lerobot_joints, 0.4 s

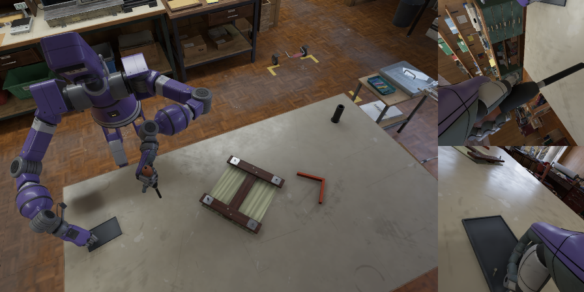R joints 69 46 -42 79 80 -60 -32, 566 -238 4, -8 6 -99, 70 71 -1, 0, tips 18 40 106, 19 53 107, 6 43 66, -10 41 59. L joints 110 49 -73 119 27 -60 -17, 631 129 312, 87 37 -33, -36 93 8, 0, tips 65 -96 79, 21 -30 71, 5 -26 64, -11 -25 57. Torso joints 378. Base. Camera 1136 202 1119, -58 19 -79, 37 93 -5
{"right_j1.pos": 69.2, "right_j2.pos": 46.2, "right_j3.pos": -41.6, "right_j4.pos": 79.0, "right_j5.pos": 80.4, "right_j6.pos": -59.8, "right_j7.pos": -31.5, "right_grip.pos": 0, "right_thumb_x.pos": 17.6, "right_thumb_y.pos": 40.1, "right_thumb_z.pos": 105.6, "right_index_x.pos": 19.0, "right_index_y.pos": 52.9, "right_index_z.pos": 107.1, "right_middle_x.pos": 6.2, "right_middle_y.pos": 43.4, "right_middle_z.pos": 66.1, "right_ring_x.pos": -9.9, "right_ring_y.pos": 41.3, "right_ring_z.pos": 58.6, "left_j1.pos": 109.7, "left_j2.pos": 48.8, "left_j3.pos": -73.4, "left_j4.pos": 118.8, "left_j5.pos": 27.3, "left_j6.pos": -59.7, "left_j7.pos": -17.3, "left_grip.pos": 0, "left_thumb_x.pos": 65.0, "left_thumb_y.pos": -95.7, "left_thumb_z.pos": 79.0, "left_index_x.pos": 21.4, "left_index_y.pos": -29.5, "left_index_z.pos": 71.5, "left_middle_x.pos": 5.4, "left_middle_y.pos": -25.5, "left_middle_z.pos": 64.1, "left_ring_x.pos": -11.1, "left_ring_y.pos": -25.3, "left_ring_z.pos": 56.9, "t1.pos": 378.3, "forward.pos": 0.0, "left.pos": 0.0, "turn_left.pos": 0.0}

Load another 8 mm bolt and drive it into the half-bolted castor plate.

{"right_j1.pos": 70.4, "right_j2.pos": 47.4, "right_j3.pos": -41.0, "right_j4.pos": 81.3, "right_j5.pos": 80.6, "right_j6.pos": -61.8, "right_j7.pos": -29.5, "right_grip.pos": 0, "right_thumb_x.pos": 17.8, "right_thumb_y.pos": 42.8, "right_thumb_z.pos": 104.2, "right_index_x.pos": 20.0, "right_index_y.pos": 49.9, "right_index_z.pos": 106.1, "right_middle_x.pos": 6.1, "right_middle_y.pos": 44.3, "right_middle_z.pos": 64.2, "right_ring_x.pos": -9.9, "right_ring_y.pos": 41.7, "right_ring_z.pos": 57.8, "left_j1.pos": 109.8, "left_j2.pos": 48.8, "left_j3.pos": -73.3, "left_j4.pos": 118.8, "left_j5.pos": 27.8, "left_j6.pos": -59.8, "left_j7.pos": -17.3, "left_grip.pos": 0, "left_thumb_x.pos": 64.3, "left_thumb_y.pos": -96.3, "left_thumb_z.pos": 79.8, "left_index_x.pos": 21.4, "left_index_y.pos": -29.6, "left_index_z.pos": 68.6, "left_middle_x.pos": 5.7, "left_middle_y.pos": -28.9, "left_middle_z.pos": 60.6, "left_ring_x.pos": -11.6, "left_ring_y.pos": -27.4, "left_ring_z.pos": 53.1, "t1.pos": 378.4, "forward.pos": -0.1, "left.pos": 0.1, "turn_left.pos": 0.0}
